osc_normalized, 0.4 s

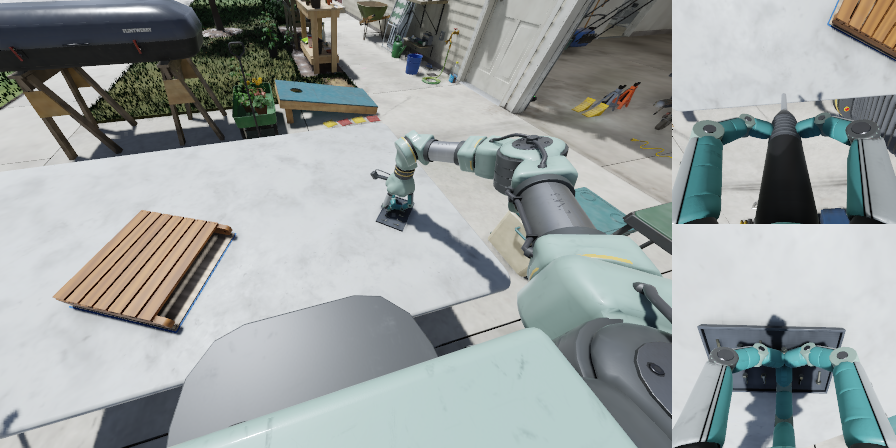R 582 -363 767, -1 0 -100, 32 -95 0, 0, tips 0 -7 132, 7 4 133, -7 4 133. L 320 750 1087, 0 0 -100, 43 -90 0, 28, tips 0 23 132, 18 -11 133, -19 -12 133. Base. Head -15 50. Camera 100 -18 1352, 61 -17 -77, -26 -97 0

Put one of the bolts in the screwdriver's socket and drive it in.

[0.000, -0.004, 0.108, 0.000, 0.000, 0.000, 1.00, 0.000, 0.000, 0.000, 0.000, 0.000, 0.000, 0.000, 0.000, 0.000, 0.000, 0.000, 0.000, 0.000, 0.000, 0.000, 0.82, 0.000, 0.000, 0.000, -0.007, -0.001, 0.000, 0.000, 0.000, 0.000, 0.000, 0.000, 0.000, 0.000, 0.000]
